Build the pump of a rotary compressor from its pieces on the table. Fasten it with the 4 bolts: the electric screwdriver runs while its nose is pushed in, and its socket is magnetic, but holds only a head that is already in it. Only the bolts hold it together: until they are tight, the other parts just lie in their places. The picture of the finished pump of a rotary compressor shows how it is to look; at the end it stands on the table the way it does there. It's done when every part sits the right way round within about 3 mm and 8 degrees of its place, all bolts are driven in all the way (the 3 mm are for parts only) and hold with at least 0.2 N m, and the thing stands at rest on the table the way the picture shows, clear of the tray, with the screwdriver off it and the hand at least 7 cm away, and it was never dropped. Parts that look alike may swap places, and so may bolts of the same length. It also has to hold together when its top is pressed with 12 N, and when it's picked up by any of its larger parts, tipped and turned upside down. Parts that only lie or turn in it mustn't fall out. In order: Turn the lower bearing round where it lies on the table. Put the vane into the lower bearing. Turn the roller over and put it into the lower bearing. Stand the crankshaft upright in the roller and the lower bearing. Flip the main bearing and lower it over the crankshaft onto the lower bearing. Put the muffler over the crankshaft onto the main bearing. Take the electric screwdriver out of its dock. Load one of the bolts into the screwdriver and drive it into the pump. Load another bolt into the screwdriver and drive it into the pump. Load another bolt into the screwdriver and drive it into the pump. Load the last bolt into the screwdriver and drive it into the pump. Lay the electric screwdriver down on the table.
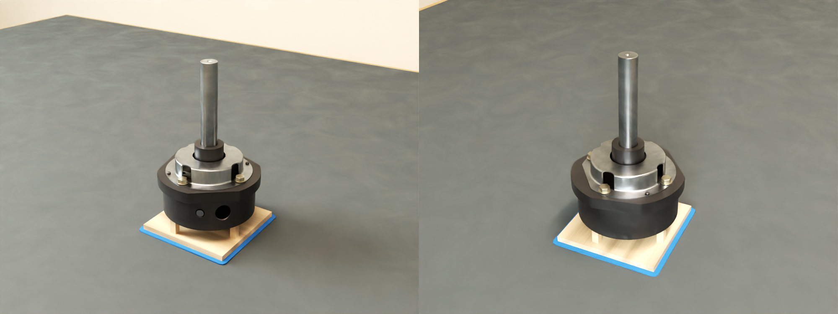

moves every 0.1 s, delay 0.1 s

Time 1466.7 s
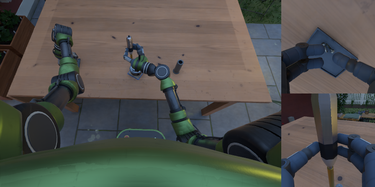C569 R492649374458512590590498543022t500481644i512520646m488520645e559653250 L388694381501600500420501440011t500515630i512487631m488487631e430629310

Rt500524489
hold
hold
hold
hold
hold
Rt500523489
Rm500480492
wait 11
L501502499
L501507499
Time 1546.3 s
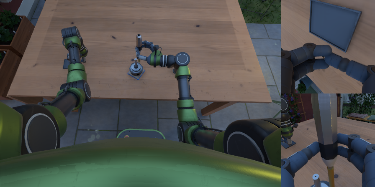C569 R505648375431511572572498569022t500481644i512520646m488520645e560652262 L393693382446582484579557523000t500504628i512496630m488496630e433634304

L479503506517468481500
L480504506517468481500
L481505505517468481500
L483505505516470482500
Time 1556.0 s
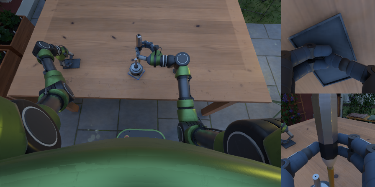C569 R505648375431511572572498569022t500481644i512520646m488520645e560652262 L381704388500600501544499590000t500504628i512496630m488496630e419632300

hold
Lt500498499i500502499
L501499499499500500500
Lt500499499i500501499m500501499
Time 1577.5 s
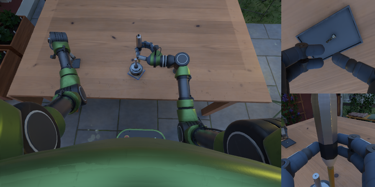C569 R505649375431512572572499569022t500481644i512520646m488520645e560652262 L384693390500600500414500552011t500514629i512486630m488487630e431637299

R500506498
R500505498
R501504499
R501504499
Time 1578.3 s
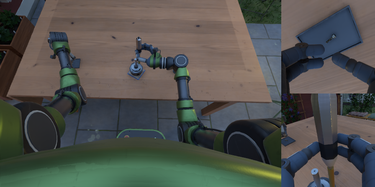C569 R505654375431512572572499569022t500481644i512520646m488520645e560652262 L384693389500600500414500552011t500514629i512486630m488487630e431637299

R501504499
R501504499
R501504498
R501503498
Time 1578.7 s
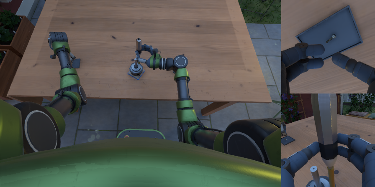C569 R505655375431512572572499569022t500481644i512520646m488520645e560652261 L384693390500600500414500552011t500514629i512486630m488487630e431637299

hold
R501499499i500480492
hold
hold
R500499499
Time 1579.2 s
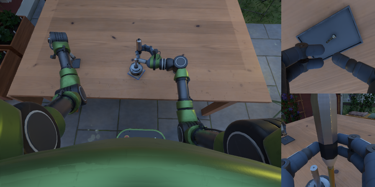C569 R505655375431512572572499569022t500481644i512520646m488520645e560652262 L384693390500600500414500552011t500514629i512486630m488487630e431637299

hold
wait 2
R500501500
R500502500
R500503500
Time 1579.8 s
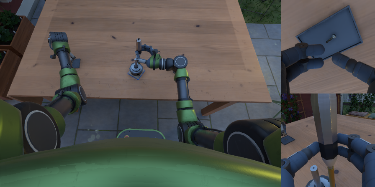C569 R505655375431512572572499569022t500481644i512520646m488520645e560652262 L384693390500600500414500552011t500514629i512486630m488487630e431637299

hold
R501503499
hold
R501503499
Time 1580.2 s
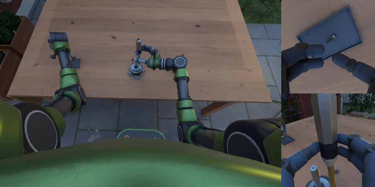C569 R504656376431511572572499569022t500481644i512520646m488520645e560652262 L384693390500600500414500552011t500514629i512486630m488487630e431637299

R501503499
R501503499
R501503499
hold
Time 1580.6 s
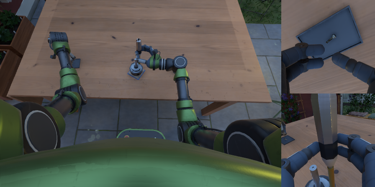C569 R505656376431511572572499569022t500481644i512520646m488520645e560652262 L384693390500600500414500552011t500514629i512486630m488487630e431637299

R501503499
hold
R501503499
hold
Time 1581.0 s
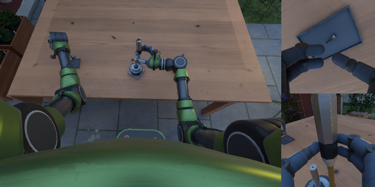C569 R505656376431511572572499569022t500481644i512520646m488520645e560652262 L384693390500600500414500552011t500514629i512486630m488487630e431637299

R500503499
R500503499
hold
R501503499
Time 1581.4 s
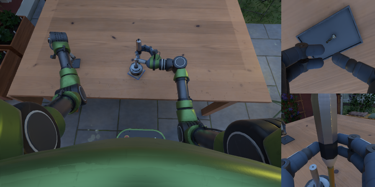C569 R504657376431511572572499569022t500481644i512520646m488520645e560652262 L384693390500600500414500552011t500514629i512486630m488487630e431637299

R501503499
R501504499
hold
hold
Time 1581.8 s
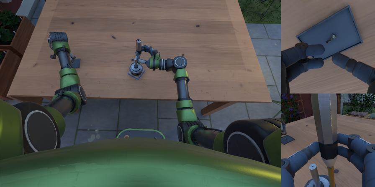C569 R505657376431511572572499569022t500481644i512520646m488520645e560652262 L384693390500600500414500552011t500514629i512486630m488487630e431637299

hold
hold
hold
R501503499
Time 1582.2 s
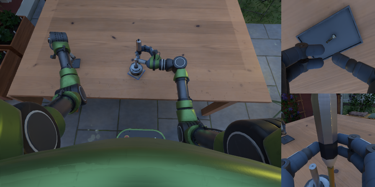C569 R505657376431511572572499569022t500481644i512520646m488520645e560652262 L384693390500600500414500552011t500514629i512486630m488487630e431637299

R501504499
hold
hold
hold
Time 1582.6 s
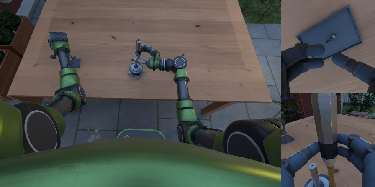C569 R505657376431511572572499569022t500481644i512520646m488520645e560652262 L384693390500600500414500552011t500514629i512486630m488487630e431637299

hold
hold
R500503499
R500504499
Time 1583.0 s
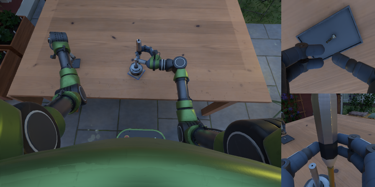C569 R505658376431511572572499569022t500481644i512520646m488520645e560652262 L384693390500600500414500552011t500514629i512486630m488487630e431637299

hold
R501503499
hold
R501503499
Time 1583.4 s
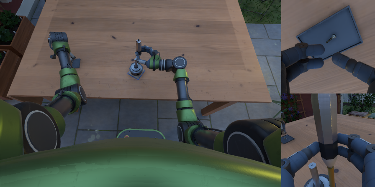C569 R504658376431511572572499569022t500481644i512520646m488520645e560652262 L384693390500600500414500552011t500514629i512486630m488487630e431637299

Rm500479491
R501504500t500519492i500476489m500475489
Rt500520492i500477490m500477490
Rt500522491
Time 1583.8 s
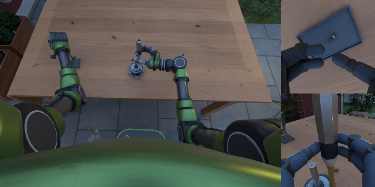C569 R505658376431511572572499570022t500481643i512520646m488520645e560652263 L384693390500600500414500552011t500514629i512486630m488487630e431637299

Rt500523490i500479491m500479491
Ri500480492
Rm500480492
hold
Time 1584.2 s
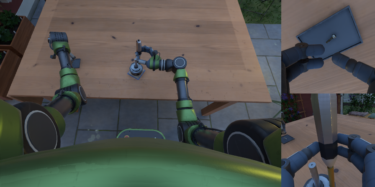C569 R505658376431511572572499569022t500480644i512520646m488520645e560652262 L384693390500600500414500552011t500514629i512486630m488487630e431637300

R501504499
hold
hold
hold
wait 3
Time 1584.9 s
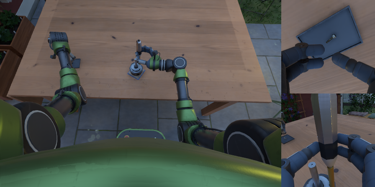C569 R505658376431511572572499569022t500480644i512520646m488520645e560652262 L384693390500600500414500552011t500514629i512486630m488487630e431637300

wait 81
R500502499 L501501499
R500501499 L501505500
R500498499 L501511500
R501493499 L501518500500499500500
R501487499 L501522500
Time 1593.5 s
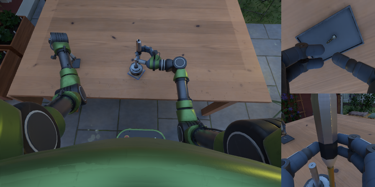C569 R504658376431511572572499569022t500480644i512520646m488520645e560652262 L384695390500600500414500552011t500514629i512486630m488487630e431637300

R501480499 L501522500
R501475499 L501518499
R501479498 L500512498
R501485498 L500507498
